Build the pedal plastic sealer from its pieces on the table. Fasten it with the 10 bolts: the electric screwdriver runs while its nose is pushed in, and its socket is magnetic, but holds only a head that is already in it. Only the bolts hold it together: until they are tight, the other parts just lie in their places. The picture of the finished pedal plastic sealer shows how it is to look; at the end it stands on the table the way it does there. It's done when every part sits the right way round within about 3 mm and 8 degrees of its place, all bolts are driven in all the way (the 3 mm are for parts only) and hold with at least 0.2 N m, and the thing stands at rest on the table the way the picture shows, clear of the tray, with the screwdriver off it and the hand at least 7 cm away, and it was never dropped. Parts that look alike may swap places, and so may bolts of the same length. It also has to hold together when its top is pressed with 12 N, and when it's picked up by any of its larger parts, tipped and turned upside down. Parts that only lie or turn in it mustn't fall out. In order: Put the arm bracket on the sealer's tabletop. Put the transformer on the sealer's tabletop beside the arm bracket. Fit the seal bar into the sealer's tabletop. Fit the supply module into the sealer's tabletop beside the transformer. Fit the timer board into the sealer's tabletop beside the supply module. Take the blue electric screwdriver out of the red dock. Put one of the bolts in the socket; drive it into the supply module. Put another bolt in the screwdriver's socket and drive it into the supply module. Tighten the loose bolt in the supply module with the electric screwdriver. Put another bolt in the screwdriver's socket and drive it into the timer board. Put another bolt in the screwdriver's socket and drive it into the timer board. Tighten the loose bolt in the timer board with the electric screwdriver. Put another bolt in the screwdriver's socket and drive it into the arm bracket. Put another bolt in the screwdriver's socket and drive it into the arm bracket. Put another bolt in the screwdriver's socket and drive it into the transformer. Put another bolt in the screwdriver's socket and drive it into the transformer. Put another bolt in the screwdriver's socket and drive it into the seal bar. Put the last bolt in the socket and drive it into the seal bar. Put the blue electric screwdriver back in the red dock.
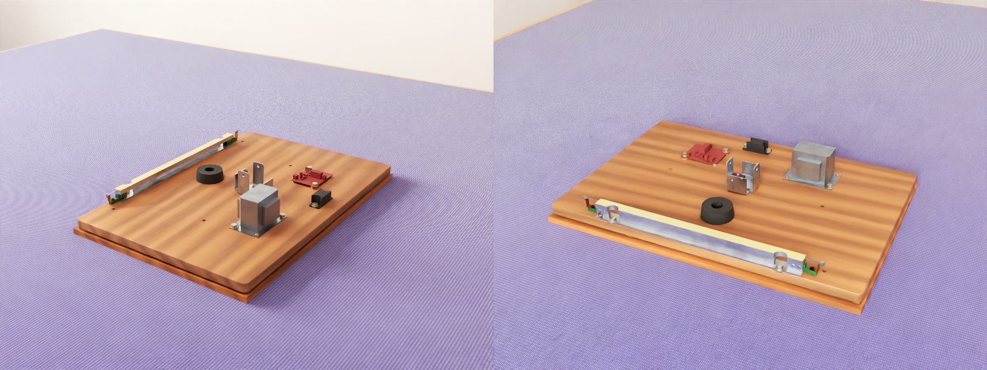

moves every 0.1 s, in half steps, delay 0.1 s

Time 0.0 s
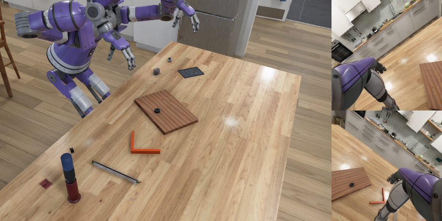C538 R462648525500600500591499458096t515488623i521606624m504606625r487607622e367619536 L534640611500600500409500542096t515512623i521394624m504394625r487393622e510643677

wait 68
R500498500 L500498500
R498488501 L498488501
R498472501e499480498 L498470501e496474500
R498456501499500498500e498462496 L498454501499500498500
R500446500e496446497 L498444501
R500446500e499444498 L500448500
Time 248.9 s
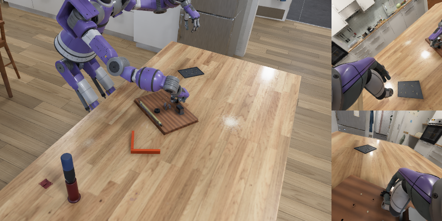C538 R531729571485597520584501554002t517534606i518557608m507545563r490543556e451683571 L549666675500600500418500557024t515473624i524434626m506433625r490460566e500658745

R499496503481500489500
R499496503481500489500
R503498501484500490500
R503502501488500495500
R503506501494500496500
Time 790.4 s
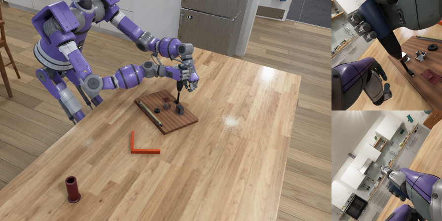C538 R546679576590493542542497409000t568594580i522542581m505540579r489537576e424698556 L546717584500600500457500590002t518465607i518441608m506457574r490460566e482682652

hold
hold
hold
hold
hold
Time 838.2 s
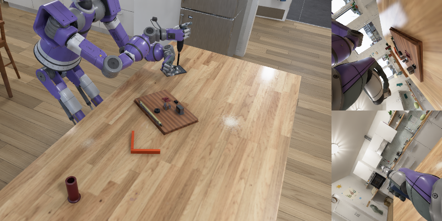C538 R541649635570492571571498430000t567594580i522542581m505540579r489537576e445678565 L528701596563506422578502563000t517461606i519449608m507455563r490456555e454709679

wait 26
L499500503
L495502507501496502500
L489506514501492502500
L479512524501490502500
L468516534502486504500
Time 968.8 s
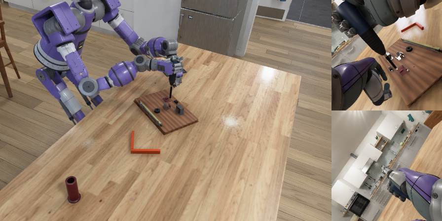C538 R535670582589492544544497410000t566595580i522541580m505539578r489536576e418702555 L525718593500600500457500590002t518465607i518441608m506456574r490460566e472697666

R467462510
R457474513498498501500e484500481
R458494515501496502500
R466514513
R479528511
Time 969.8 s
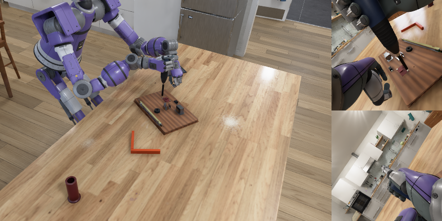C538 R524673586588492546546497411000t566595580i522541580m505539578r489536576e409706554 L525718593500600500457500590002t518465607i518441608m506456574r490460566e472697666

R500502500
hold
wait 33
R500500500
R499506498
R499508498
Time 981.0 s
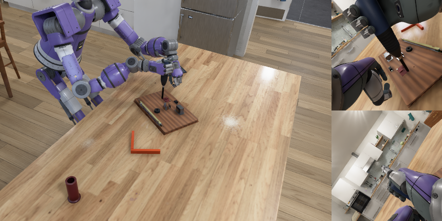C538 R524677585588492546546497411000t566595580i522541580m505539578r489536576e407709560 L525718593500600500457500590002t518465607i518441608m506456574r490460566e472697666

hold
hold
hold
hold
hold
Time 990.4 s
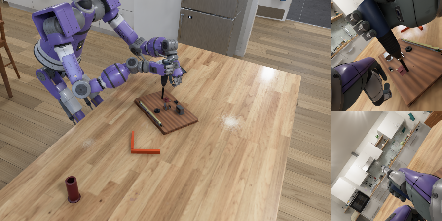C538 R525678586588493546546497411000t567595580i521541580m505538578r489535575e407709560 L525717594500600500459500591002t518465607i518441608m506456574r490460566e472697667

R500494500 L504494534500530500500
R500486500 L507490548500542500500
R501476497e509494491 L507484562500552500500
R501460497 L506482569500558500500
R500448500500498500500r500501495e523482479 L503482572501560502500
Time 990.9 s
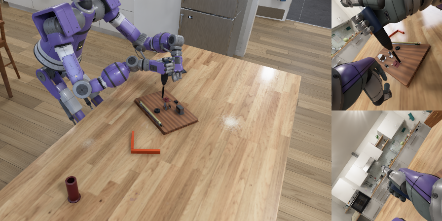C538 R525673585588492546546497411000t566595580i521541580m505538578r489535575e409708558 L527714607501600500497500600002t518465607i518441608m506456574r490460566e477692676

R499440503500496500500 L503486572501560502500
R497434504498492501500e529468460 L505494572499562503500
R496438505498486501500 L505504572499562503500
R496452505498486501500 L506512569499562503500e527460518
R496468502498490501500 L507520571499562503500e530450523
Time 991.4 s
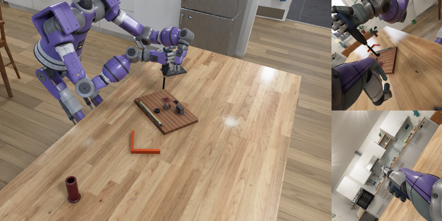C538 R524659586584492553553497415000t566595580i521541580m505538578r489535575e415701550 L528714625500600499549501587002t518465607i518441608m506456574r490460566e484683681

R496484502 L510528571497560504500e530444519
R498492501498498501500 L511532573497562504500e528446506
L508532572497560504500e526452493
L508530568497558504500e523456484
L508528559497552504500
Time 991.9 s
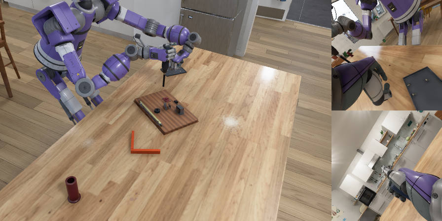C538 R524657587583492555555496416000t566595580i521541580m505538578r489535575e415700548 L530721643495600498587505549002t518465607i518441608m506456574r490460566e490670682

L506526546499542503500
L505518531500530500500
L502510517500518500500
L500506509500510500500
hold
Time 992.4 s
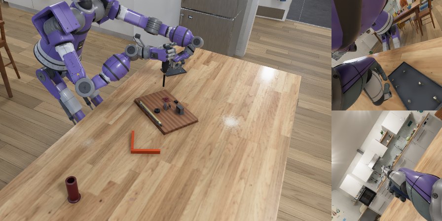C538 R524657587583492555555496416000t566595580i521541580m505538578r489535575e415700548 L531725651493600497596507527002t518465607i518441608m506456574r490460566e492667677

hold
hold
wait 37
L498510505
L497522511
L495536516500502500500
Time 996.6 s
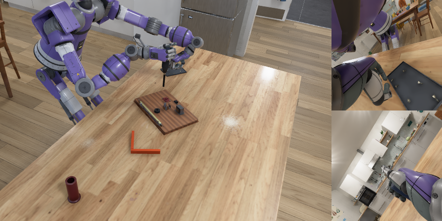C538 R524657587583492555555496416000t566595580i521541580m505538578r489535575e415700548 L531727651493600498596507527002t518465607i518441608m506456574r490460566e492668677

L495542516500504500500
L497538513
L499526507
L499514503
L498510501
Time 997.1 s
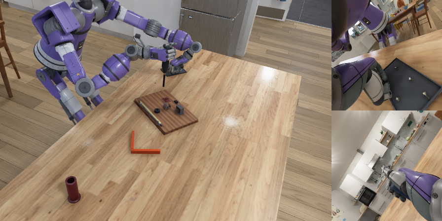C538 R524657586583492555555496416000t566595580i521541580m505538578r489535575e415700548 L530735654493600498596507525002t518465607i518441608m506456574r490460566e491670674

hold
hold
hold
hold
hold
hold
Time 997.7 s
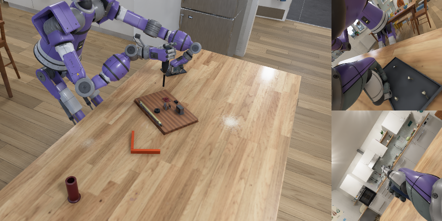C538 R524657587583492555555496416000t566595580i521541580m505538578r489535575e415700548 L530736654494600498597507525001t518465606i518441608m506456574r490460566e491670674

hold
hold
Lt500496500i501505500
hold
hold
Li500505500
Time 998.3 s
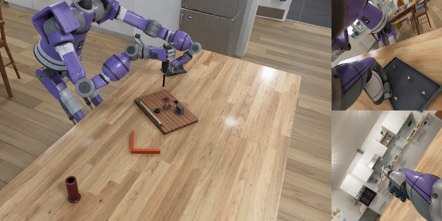C538 R524657587583492555555496416000t566595580i521541580m505538578r489535575e415700548 L530736655494600498597507525000t518462606i519445608m506456574r490460566e491670674

Lt499497500
L499504498
Lt499501500i500501500
Lt500499498i501503498m500500499r500500499
Lt500496497i501505497m500500497r500500497
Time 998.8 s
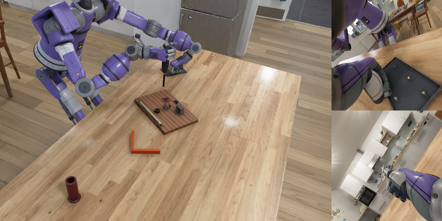C538 R524657587583492555555496416000t566595580i521541580m505538578r489535575e415700548 L530736655493600498597507525000t518461606i519448608m506456574r490460566e492669673

Lt500496498
Lm500500497r500500497
Lm500500497r500500497
Lm500500497r500500497
Lm500500497r500500497
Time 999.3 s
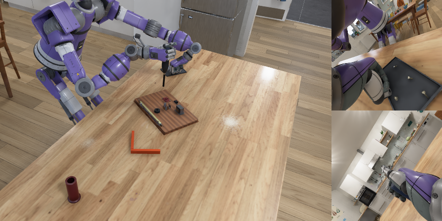C538 R524657587583492555555496416000t566595580i521541580m505538578r489535575e415700548 L530736654494600498597507525000t518461606i519448608m507456569r490460561e491669673

Lm500500497r500499497
Lm500500497
Lm500500497r500499498
Lm500500497r500499498e495510491
Lm500499498
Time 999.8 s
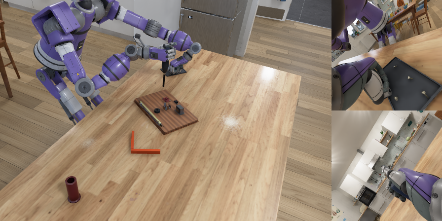C538 R524657587583492555555496416000t566595580i521541580m505538578r489535575e415700548 L530736654494600498597507525000t518461606i519448608m507456565r490459558e491670673

L497504499r500499499
Lm500499499r499499499
hold
hold
hold
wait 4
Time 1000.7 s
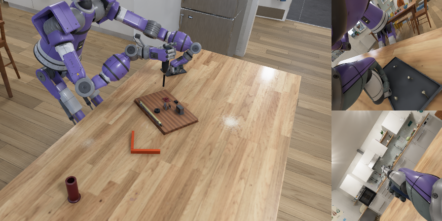C538 R524657587583492555555496416000t566595580i521541580m505538578r489535575e415700548 L530736654494600498597507525000t518461606i519448608m507455562r489457556e491671672

hold
R501498502
R505496509 L498502501
R508492520498498501500 L498498501
R515488537498494501500 L497494499
R519482551499492503500e536488522 L497488499
R523476567499492503500e545484531 L498486496498502501500
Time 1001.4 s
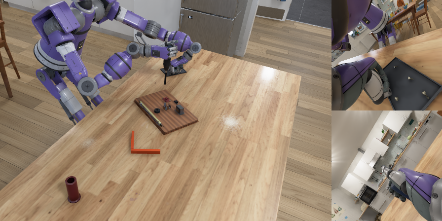C538 R526655594581492558558496418000t566595580i521541580m505538578r489535575e420699552 L530735654493600498597507525000t518461606i519448608m507455562r489457556e491671674

R527474574498492501500e548482536 L499486494496502500500
R527476578500490500500e548482541 L498484487493502499500
R528482576501490502500 L495484487492500497500e498504526
R527484578499490503500 L495484482490502498500
R527490578498490501500e539478541 L494482480487502497500
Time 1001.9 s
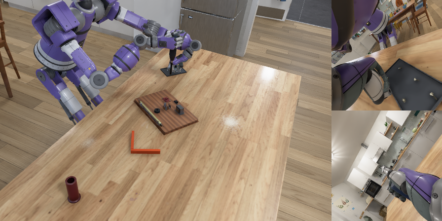C538 R534649614576492564564497424000t566595580i521541580m505538578r489535575e431694563 L529731651495600492597507523000t518461606i519448608m507455562r489457556e490672678

R528496578498492501500e541470528 L493482474486502498500e498504521
R528498578498492501500e545458517 L495482473485502497500
R525496570498492501500e542452508 L495480473484504495500e499494521
R520498557499492503500e537454501 L494480471484504495500
R513498538499494503500e527464500 L494478471482504496500e498492523
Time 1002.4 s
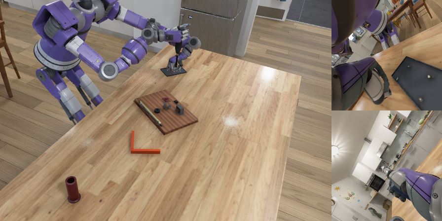C538 R540649632571492570570496428000t566595580i521541580m505538577r489535575e441685568 L528726644498598480598506520000t518461606i519448608m507455562r489457556e489672683

R508500525e518474500 L493478470479502495500
R504500512498498501500 L496474475481502494500
L494474476483502493500
R500498500 L496472479483502493500
L496470479483502493500e498496521
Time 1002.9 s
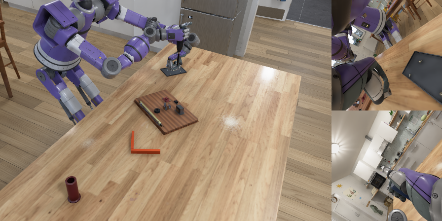C538 R541649636570492571571497430000t566595580i521541580m505538577r489535575e444682569 L527719636503593464599503517000t518461606i519448608m507455562r489457556e488672689

L497466481482502491500
L497462486484502490500
L496460488484502490500
L496460488484502490500
L495460489484502490500
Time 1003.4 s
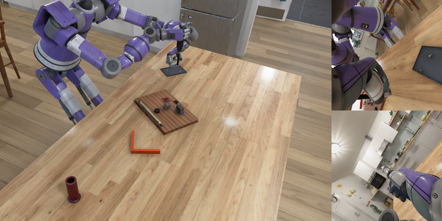C538 R541649636570492571571496430000t566595580i521541580m505538577r489535575e444682569 L526709632510587451599497515000t518461606i519448608m507455562r489457556e487671695

L495458491483500489500
L496458493485500488500
L497456495485500488500t501496498
Re504492494 L497456495485502488500
R500500500e504488491 L496456497486500487500
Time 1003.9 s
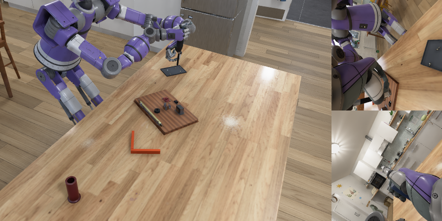C538 R541649636570492571571497430000t566595580i521541580m505538577r489535575e444682568 L526698630518578440598489515000t518461606i519448608m507455562r489457556e485670701

L493456499486500487500
L492454502486500487500
Re504490494 L492454502486500487500
Re506486490 L491454505488500486500
L489456505488500486500
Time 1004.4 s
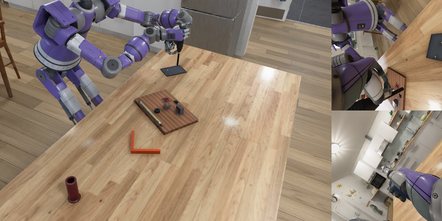C538 R541649636570492571571496430000t566595580i521541580m505538577r489535575e444680567 L525686629528568432596478517000t518461606i519448608m507455562r489457556e483668707

R500498500 L487458509490500485500
L487458509490500485500
L488458511490500485500
L488458511491500487500
L487458509493500486500
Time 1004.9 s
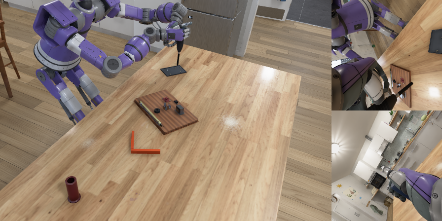C538 R541649636570492571571496430000t566595580i521541580m505538577r489535575e445680567 L522675632536557426592467520000t518461606i519448608m507455562r489457556e479666715

L484458508492500484500
L482458509492500484500
Re504492494 L481460512493500486500
Re504486491 L484462513493500486500
L483466511494500485500
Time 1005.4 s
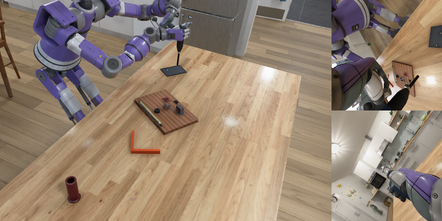C538 R541649636570492571571497430000t566595580i521541580m505538577r489535575e445679566 L518664634544547423587456523000t518461606i519448608m507455562r489457556e475662721

L485466510494500485500
L484472508495498487500
L484474508496498488500
L486480507495500491500
L489484505497502495500
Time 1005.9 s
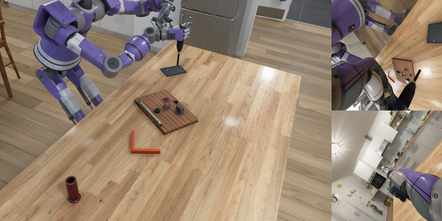C538 R541649636570492571571497430000t566595580i521541580m505538577r489535575e445678566 L514656637549538422581447526000t518461606i519449608m507455562r489457556e471658727

L495492503498500496500
hold
hold
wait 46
L498502501
L498508501498498501500
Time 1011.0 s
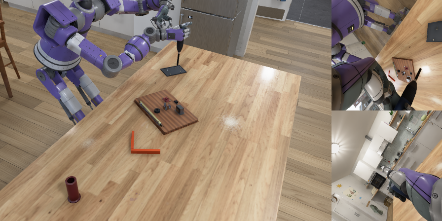C538 R541649636570492571571497430000t566595580i521541580m505538577r489535575e445678566 L513655637550537422580446526000t518461606i519449608m507455562r489457556e470658728

L500516500495498503500
L500526500491496505500t500496498
L498536501488496506500
L496540502486494507500
L496542502486494507500
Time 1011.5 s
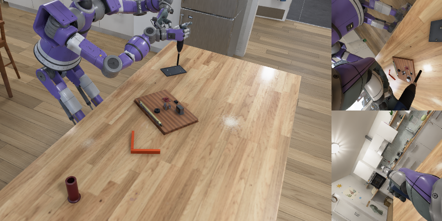C538 R541649636570492571571497430000t566595580i521541580m505538577r489535575e445678566 L513661637551533421581451532000t518461606i519448608m507455562r489457556e464660732

L498542501486494507500
L498542501486496507500
L498542501486494507500
L498540501488494506500e476532501
L499538498488494506500
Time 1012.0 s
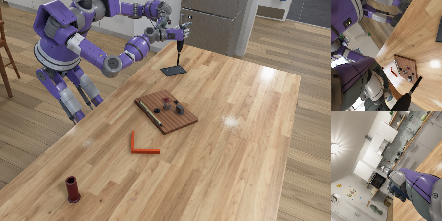C538 R541649636570492571571497430000t566595580i521541580m505538577r489535575e445678566 L513672637553526420582462542000t518461606i519449608m507455562r489457556e457669733

L500536496488496508500
L500534491488496508500
L500534487488494506500
L502532481488494506500
L502530479488496506500
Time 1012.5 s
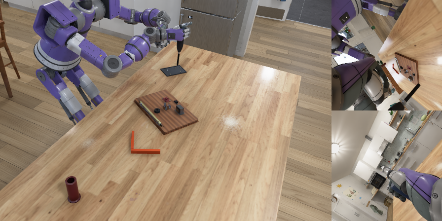C538 R541649636570492571571497430000t566595580i521541580m505538577r489535575e445678566 L513681635555521419582472549000t518461606i519449608m507455562r489457556e453678730

L504526473488496506500
L505526470489494505500
L504522469489494505500e499526480
L504520469489496505500
L502520470489496505500
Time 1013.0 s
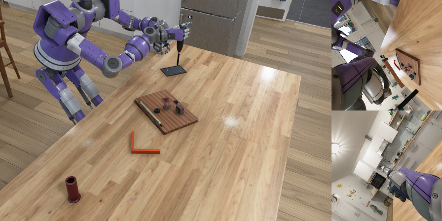C538 R541649636570492571571497430000t566595580i521541580m505538577r489535575e445678566 L514687628558516420581482555000t518461606i519449608m507455562r489457556e453686724

L501520468489496505500
L502520465489496505500
L505518466489496505500
L505518466489496505500
L508518467491494505500
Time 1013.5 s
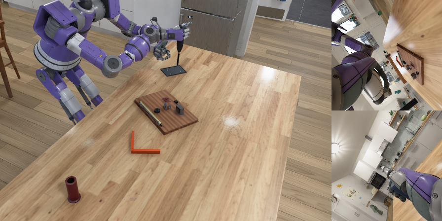C538 R541649636570492571571497430000t566595580i521541580m505538577r489535575e445678566 L515692619560511420580492559000t518461606i519449608m507455562r489457556e452694717

L506516468491496505500
L507516470491496505500
L507516470493496504500
L510514470495498503500
L512512471495498503500
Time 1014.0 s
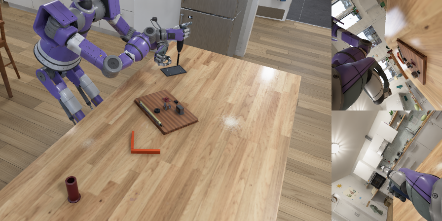C538 R541649636570492571571497430000t566595580i521541580m505538577r489535575e445678566 L518696611562507422578499562000t518461606i519449608m507455562r489457556e452700709

L515510472e514506475
L518508473498498501500
L519510475
L519512472499500503500
L521510471
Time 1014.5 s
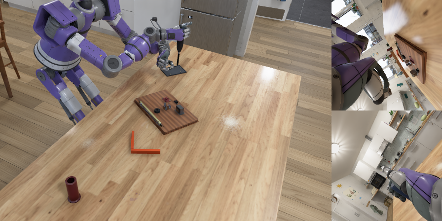C538 R541649636570492571571497430000t566595580i521541580m505538577r489535575e445678566 L522699604563506422578502563000t518461606i519448608m507455562r489457556e456702701

L524508472
L523506475
L519504479
L512504485
L505502493
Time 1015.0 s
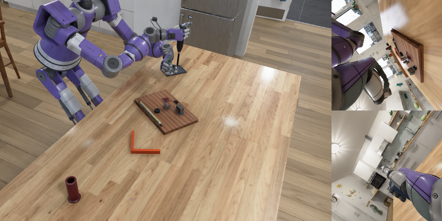C538 R541649636570492571571497430000t566595580i521541580m505538577r489535575e445678566 L527701597563507422578502563000t518461606i519449608m507455562r489457556e460702694

hold
hold
hold
hold
L500500500
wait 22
Lt501496498
hold
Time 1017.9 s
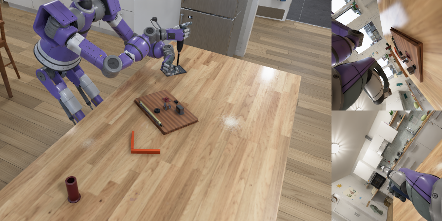C538 R541649636570492571571497430000t566595580i521541580m505538577r489535575e445678566 L528701597563507422578502563000t518461606i519449608m507455562r489457556e460702694

L499500503
L496502506500496500500
L490506512500492500500
L480510519501490502500
L474512524502488504500
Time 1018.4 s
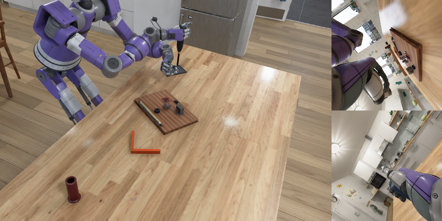C538 R541649636570492571571497430000t566595580i521541580m505538577r489535575e445678566 L526702599566507425575503566000t518461606i519449608m507455562r489457556e457703697

L475512526502488504500e469500541
L477512525503488501500
L479512524501488502500
L483512524501486502500
L487510522502486504500
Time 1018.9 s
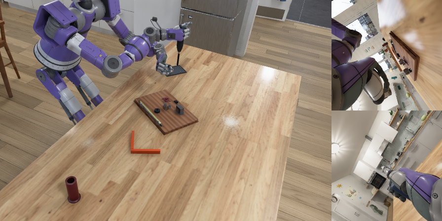C538 R541649636570492571571497430000t566595580i521541580m505538577r489535575e445678566 L521706606574510434566503575000t519461606i519449608m507455562r489457556e449703706

L493508522502486504500
L500506522501486502500
L506504521503486501500
L513502520503488501500t500496498
L514502520502488504500
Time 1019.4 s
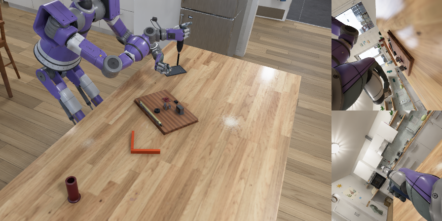C538 R541649636570492571571497430000t566595580i521541580m505538577r489535575e445678566 L522707612581513443557503582000t519461606i519449608m507455562r489457556e445702711

L517502520502486504500
L519502520501486502500
L519502520501486502500
L521502519502486504500
L522502520504486503500
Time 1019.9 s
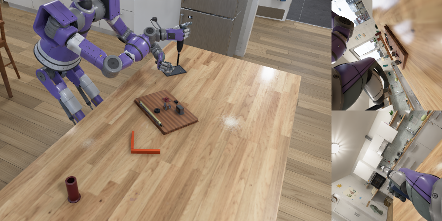C538 R541649636570492571571497430000t566595580i521541580m505538577r489535575e445678566 L527708617587516454546503589000t518461606i519449608m507455562r489457556e446700714

L522502520504486503500e510484515
L520500521502486504500
L518496518501488502500
L514496515501490502500
L509494509501492502500
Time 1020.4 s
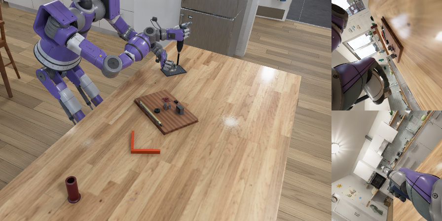C538 R541649636570492571571497430000t566595580i521541580m505538577r489535575e445678566 L532708623591519464536502593000t518461606i519449608m507455562r489457556e447698715

L505492504
L501488502
L498490501
L497492499
hold
